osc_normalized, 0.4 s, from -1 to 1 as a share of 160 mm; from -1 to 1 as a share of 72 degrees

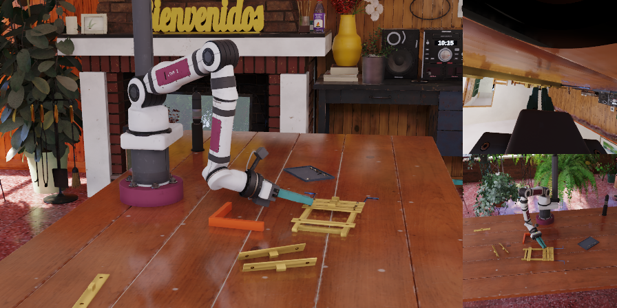R 419 -48 28, 83 44 -35, -48 87 -5, 6. Camera 556 -1611 514, -20 95 -23, 98 20 -1

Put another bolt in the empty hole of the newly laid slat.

[0.000, 0.000, -0.010, 0.000, 0.000, 0.000, 0.87]
